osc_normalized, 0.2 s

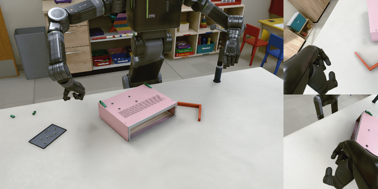R 288 -530 119, -17 -27 -95, -40 90 -18, 14, tips 18 27 106, 17 67 108, 7 44 74, -10 40 66, -21 39 59. L 442 209 255, 0 0 -100, -82 58 0, 8, tips 17 -30 106, 18 -64 108, 6 -43 74, -10 -41 66, -22 -39 59. Base. Camera 1395 -541 792, -81 27 -52, 32 95 0

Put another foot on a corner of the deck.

[-0.126, -0.247, -0.069, -0.143, 0.071, 0.009, 0.72, 0.000, 0.000, 0.000, 0.000, 0.000, 0.000, 0.000, 0.000, 0.000, 0.000, 0.000, 0.000, 0.000, 0.000, 0.000, 0.000, 0.000, 0.000, 0.000, 0.000, 0.000, 0.83, 0.000, 0.000, 0.000, 0.000, 0.000, 0.000, 0.000, 0.000, 0.000, 0.000, 0.000, 0.000, 0.000, 0.000, 0.000, 0.000, 0.000, 0.000]
